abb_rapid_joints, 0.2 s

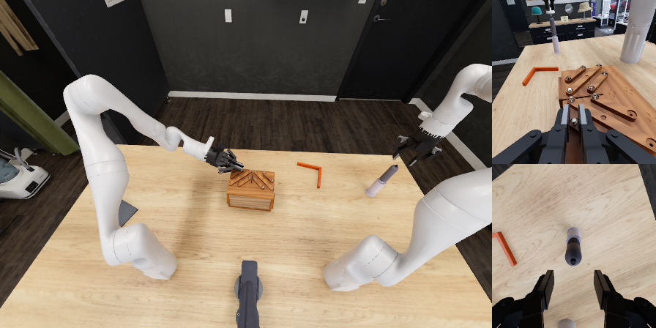R joints -47 24 -18 85 8 73 -2, 439 -593 1029, 0 0 -100, -50 -87 0, 50. L joints -22 53 -28 109 -57 59 153, 442 71 927, -17 -93 -33, -98 20 -6, 10. Camera -83 4 1581, 64 4 -77, 6 -100 0
T_ROB_R: MoveAbsJ [-47.2,24.0,-18.2,84.5,7.6,72.7,-1.7], vmax, fine, tool0;
T_ROB_R: g_MoveTo 49.8;
T_ROB_L: MoveAbsJ [-22.2,53.5,-27.6,108.5,-57.3,58.9,152.9], vmax, fine, tool0;
T_ROB_L: g_MoveTo 10.2;

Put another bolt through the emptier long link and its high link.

T_ROB_L: MoveAbsJ [-24.3,51.0,-26.5,108.7,-55.5,61.6,149.7], vmax, fine, tool0;
